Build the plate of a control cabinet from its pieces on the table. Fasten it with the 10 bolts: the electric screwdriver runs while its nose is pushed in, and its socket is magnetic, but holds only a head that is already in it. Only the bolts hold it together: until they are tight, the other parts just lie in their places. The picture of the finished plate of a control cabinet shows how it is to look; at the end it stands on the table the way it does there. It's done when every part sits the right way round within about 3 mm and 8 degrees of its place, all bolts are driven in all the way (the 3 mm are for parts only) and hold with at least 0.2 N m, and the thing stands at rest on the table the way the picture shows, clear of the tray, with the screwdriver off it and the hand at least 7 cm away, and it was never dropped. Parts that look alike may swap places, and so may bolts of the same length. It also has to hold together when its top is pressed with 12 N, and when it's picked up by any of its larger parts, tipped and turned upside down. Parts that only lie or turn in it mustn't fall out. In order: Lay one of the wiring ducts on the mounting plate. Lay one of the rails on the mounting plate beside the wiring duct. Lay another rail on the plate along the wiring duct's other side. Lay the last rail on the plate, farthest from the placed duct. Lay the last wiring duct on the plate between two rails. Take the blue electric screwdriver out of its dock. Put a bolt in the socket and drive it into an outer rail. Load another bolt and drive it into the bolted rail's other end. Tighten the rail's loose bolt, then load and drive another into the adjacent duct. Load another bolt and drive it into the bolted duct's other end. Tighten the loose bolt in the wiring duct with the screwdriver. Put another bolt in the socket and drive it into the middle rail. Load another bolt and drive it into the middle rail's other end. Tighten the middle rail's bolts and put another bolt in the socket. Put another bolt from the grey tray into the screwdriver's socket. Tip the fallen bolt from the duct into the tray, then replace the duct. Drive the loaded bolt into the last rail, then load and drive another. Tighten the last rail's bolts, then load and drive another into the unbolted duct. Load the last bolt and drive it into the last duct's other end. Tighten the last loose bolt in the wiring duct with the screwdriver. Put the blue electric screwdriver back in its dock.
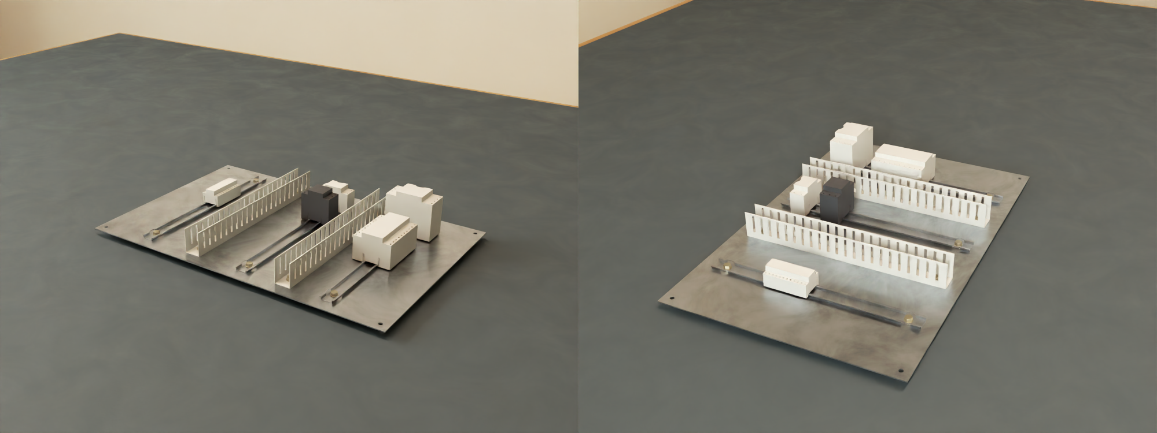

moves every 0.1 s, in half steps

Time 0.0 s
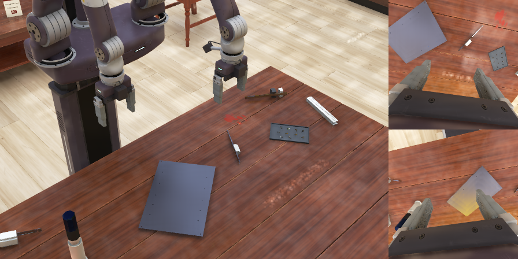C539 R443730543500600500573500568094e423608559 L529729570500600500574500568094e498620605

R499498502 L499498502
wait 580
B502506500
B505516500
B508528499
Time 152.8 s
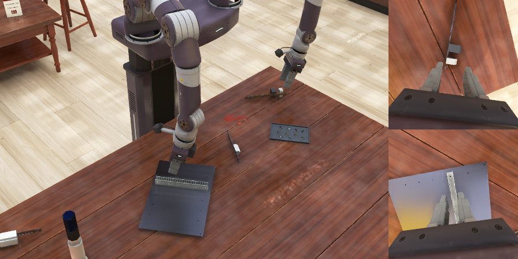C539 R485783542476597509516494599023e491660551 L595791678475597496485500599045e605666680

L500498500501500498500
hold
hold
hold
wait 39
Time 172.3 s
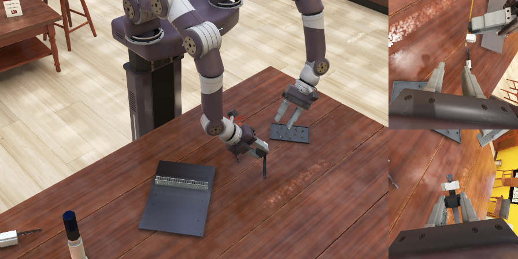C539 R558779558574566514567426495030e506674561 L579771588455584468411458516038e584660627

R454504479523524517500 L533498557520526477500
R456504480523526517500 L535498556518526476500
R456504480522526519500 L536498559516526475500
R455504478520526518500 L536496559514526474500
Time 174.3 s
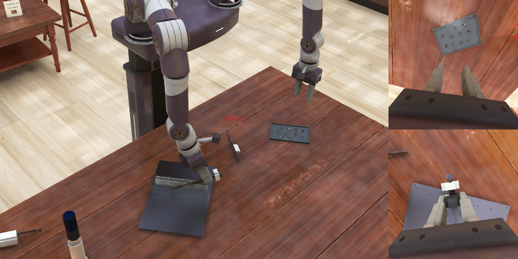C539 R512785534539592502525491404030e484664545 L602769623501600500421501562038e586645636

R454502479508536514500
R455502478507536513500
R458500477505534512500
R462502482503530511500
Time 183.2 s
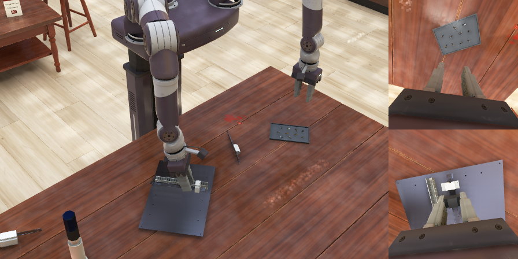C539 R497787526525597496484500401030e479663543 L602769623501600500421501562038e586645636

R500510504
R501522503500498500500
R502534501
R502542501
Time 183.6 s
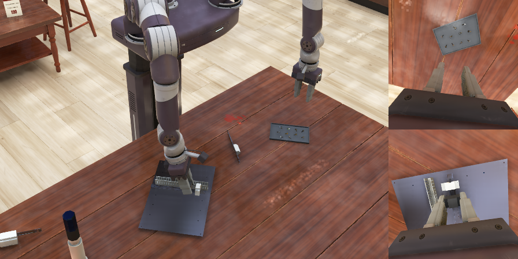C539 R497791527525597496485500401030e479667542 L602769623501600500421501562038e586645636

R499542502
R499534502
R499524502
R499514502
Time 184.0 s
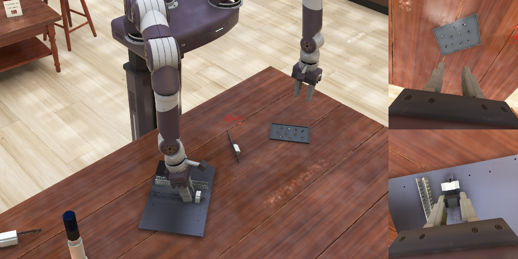C539 R497799527525597496485500401030e479675542 L602769623501600500421501562038e586645636

R499506502
hold
R499502502500500500500
hold
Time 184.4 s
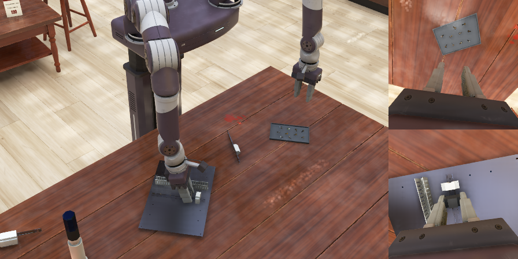C539 R497800527526597496485500401030e479676542 L602769624501600500421501562038e586645636

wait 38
R499500502
R499498502
R499496502
R501496503
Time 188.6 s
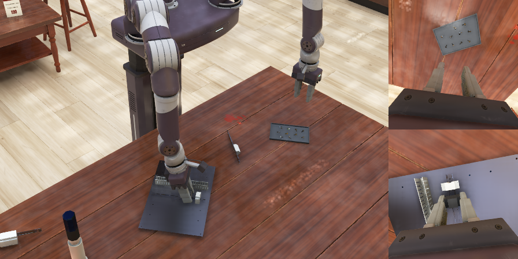C539 R497800527526597496485500401030e479676542 L602769623501600500421501562038e586645636

R503496504
R503500504
hold
R499500502
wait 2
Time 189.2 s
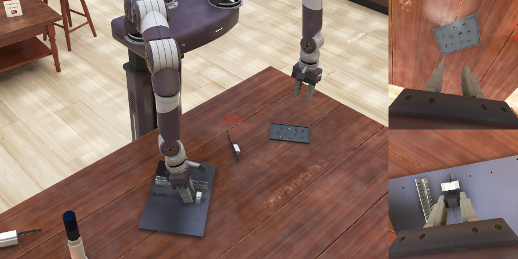C539 R498800527526597496485500401030e479676542 L602769623501600500421501562038e586645636

hold
hold
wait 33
R499500502500500500515
R499500502500500500508
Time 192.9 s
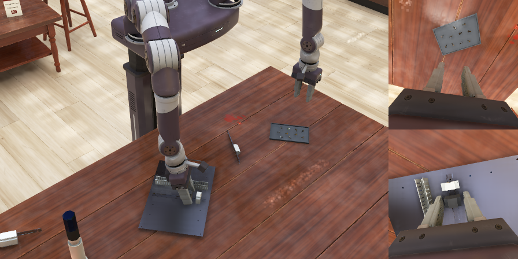C539 R498800527526597496485500401045e479676542 L602769623501600500421501562038e586645636

hold
hold
R500492504
R500480504
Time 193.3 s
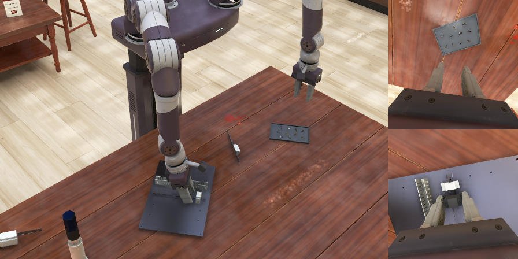C539 R498800527526597496485500401038e479676542 L602769623501600500421501562038e586645636

R498462504
R495440504
R494428506
R493434505
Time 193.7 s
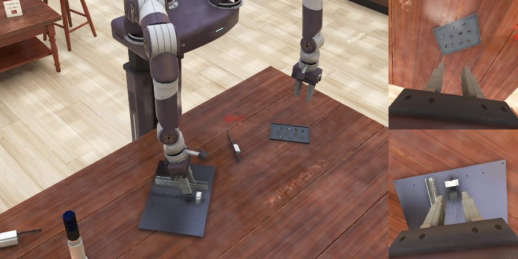C539 R497787527526597496485500401038e479665543 L602769623501600500421501562038e586645636

R493454505
R495476504
hold
hold
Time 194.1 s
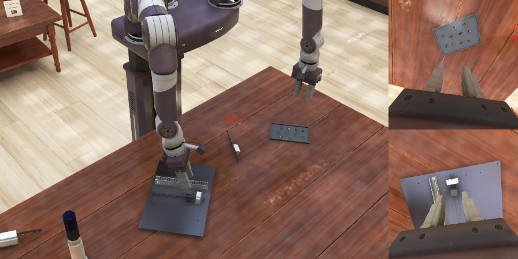C539 R496783527526597496485500401038e478659543 L602769623501600500421501562038e586645636

hold
hold
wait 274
L499498502500500500504
L492502498499502502500
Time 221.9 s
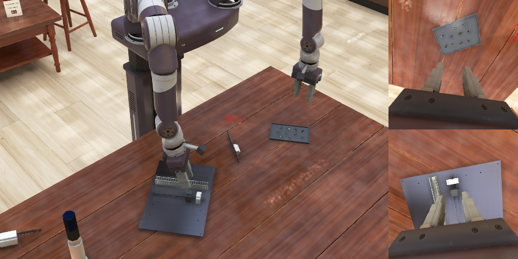C539 R496783527526597496485500401038e478659543 L602769623501600500421501562043e586645636

L483506493499506502500
L464512483500514504500
L442522468498520508500
L426528457497526510500
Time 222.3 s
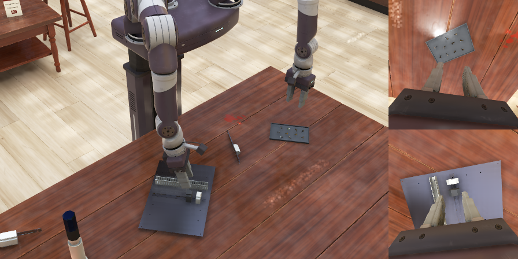C539 R496783527526597496485500401038e478659543 L593773618496600499429498570042e583648632

L418532450496528511505
L413534447496530511500
L411534446493530512500
L413532447492530511500
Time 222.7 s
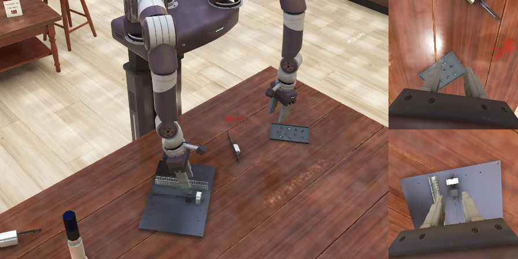C539 R496783527526597496485500401038e478659543 L575781607489599499446495584047e573655622

L416532449492530511505
L418534450491530513500
L415534451489530512500
L420530451488528509500
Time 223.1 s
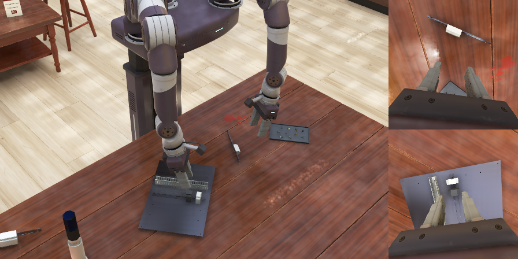C539 R496783527526597496485500401038e478659543 L559788598481598497464496593052e562664616

L429528454488526509503
L448520462491520509500
L466514475494512506500
L481506485495506504500
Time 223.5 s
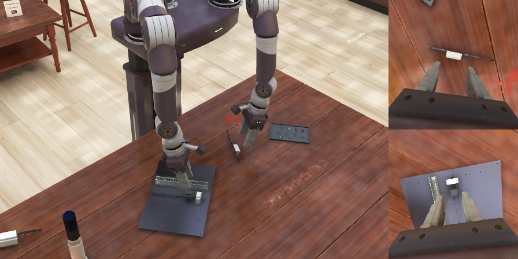C539 R496783527526597496485500401038e478659543 L547793589476597495478499598055e554670612

hold
hold
hold
hold
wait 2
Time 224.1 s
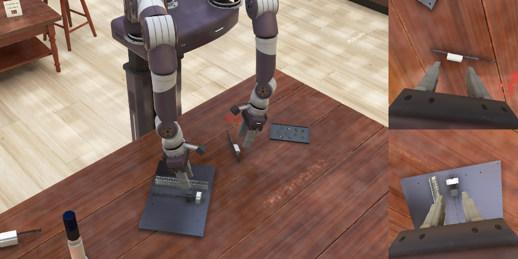C539 R496783527526597496485500401038e478659543 L546793589475597494479500598055e554671612

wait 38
L498502504
L495510502500502500500
L490524501
L486534501500502500500
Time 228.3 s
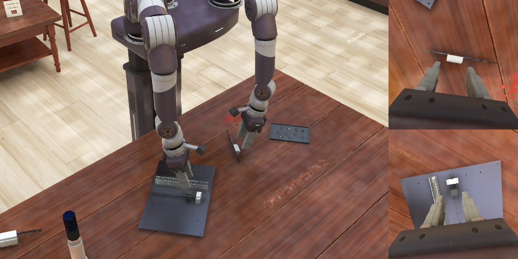C539 R496783527526597496485500401038e478659543 L545796589475597495480500598055e553674612

L486534501
L490528501
L495520502
L496512503
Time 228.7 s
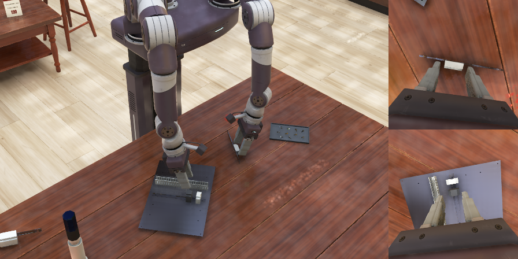C539 R496783527526597496485500401038e478659543 L543802588475597495480500598055e551680611

hold
hold
hold
L499498502500502500473
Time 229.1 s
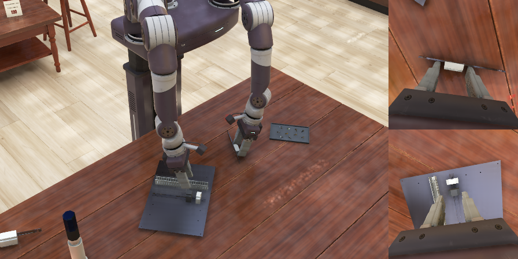C539 R496783527526597496485500401038e478659543 L543803588475597495480500598051e551681612

hold
L500500504500500500500
hold
hold
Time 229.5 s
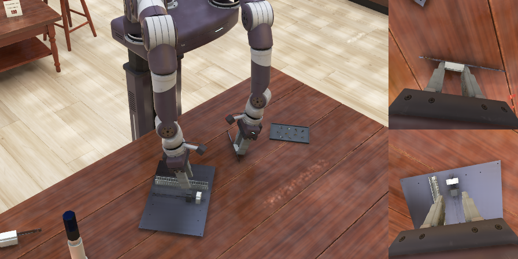C539 R496783527526597496485500401038e478659543 L542803588475597495480500598037e551681611

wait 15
L501496503
R504496505498496499500 L501488503
R510494508496488498500 L499476502
R515490510496480495500 L499460502
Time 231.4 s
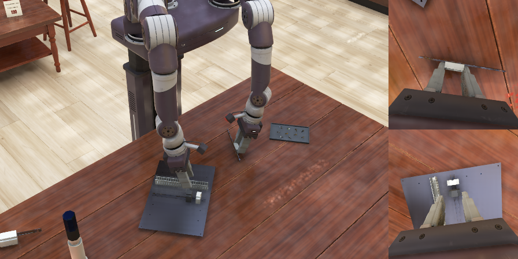C539 R497783528526596496489499401038e478659544 L543800588475597495480500598037e551678612

R519488515494476494500e506494497 L501452503497506501500
R522486519493470492500 L503456504497512501500
R524484518493468492500 L504466502495520502500
R525486521493466492500 L505480498491528504500
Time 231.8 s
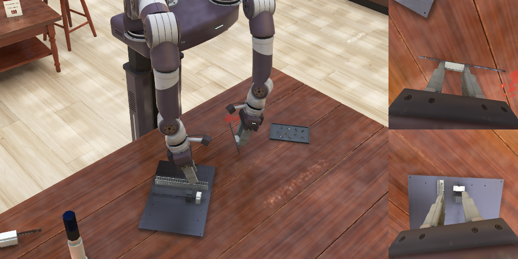C539 R502780530532595498509495401038e480657544 L543792588474596495489502599037e552670612

R528482520493466492503 L506486497488532505500
R529484523493466492500 L506492497487534502500
R530484521493468492500 L507492495487534502500
R525486521493468492496 L506492497486534504500
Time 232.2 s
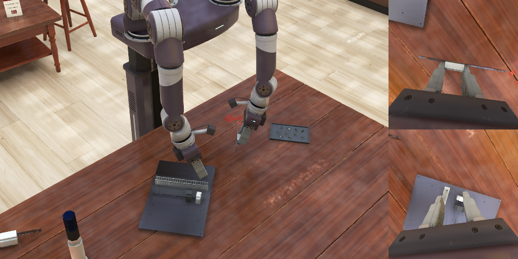C539 R508777534537593502533489406041e482655546 L544790587471595493513511599037e553670614

R525484521493466492495 L506490497485536503500
R528484520493466492500 L508492498485536503500
R528484520494466490500 L508492498485534503500
R528484520494468490500 L508494498485534503500
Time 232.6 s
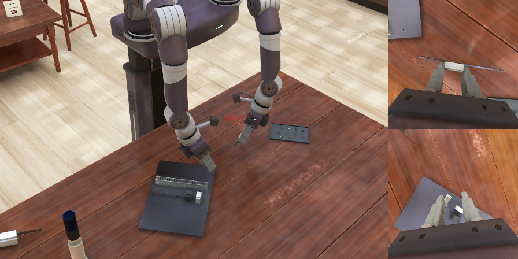C539 R513774538542591507554481418036e484654547 L546789586466594491538522590037e556670616

R527484522491468491500 L507492495483534502500
R527486522491466491500 L506492497483534502500
R526486523493466492500 L507490495483532502500
R524486522494466490500 L506492497484532500500
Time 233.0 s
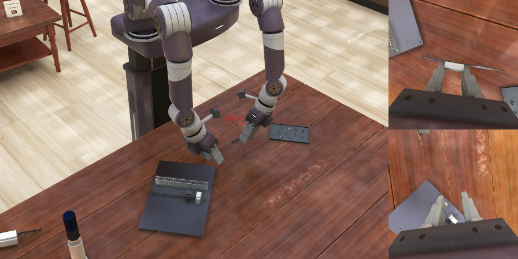C539 R519771542545588513571473435036e487653549 L547787585462592489558533575037e557671618

R524484522494468490500 L506494497482532499500
R526484523494468490500 L507494495481534501500
R526484523493466492500 L506492497481534501500
R527482522493466492500 L509492496479532500500
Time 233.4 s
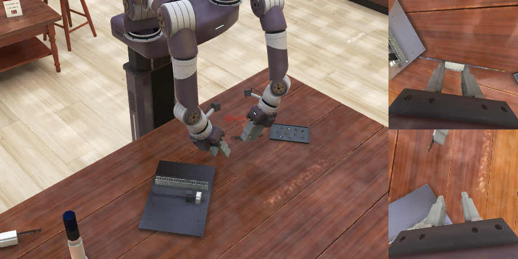C539 R525769546547586520583465455036e490652550 L549786583459590487574541553037e559672620

R525482521494468490503 L508492498479532500500
R524482522494468490500 L505492498480532498500
R524484522494466490500 L506490497480530498500
R525484521494466490496 L506492497480530498500
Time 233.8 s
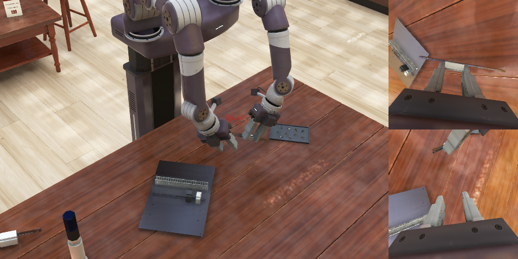C539 R529766549547584526588459475039e493650552 L550785582457589484583546531037e560673622

R525486521494466490495 L507492495478532499500
R525486521494468490500 L506492497478532499500
R524484522494468490500 L506492497479530497500
R524482522496468491500 L506492497479530497500
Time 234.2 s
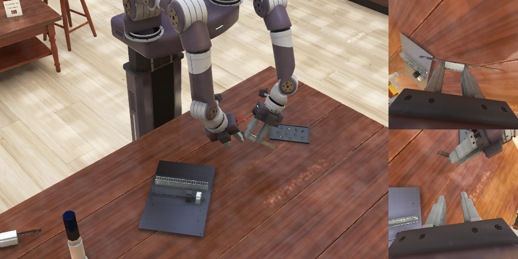C539 R536762554545582535587451502034e497650554 L552783581453586480588548500037e562674624

R524482522497466489500 L505492498477530496500
R523484524495466488500 L506492497477530496500
R524484522495468488500 L507492495477530496500
R524486522497468489500 L506494497477528496500
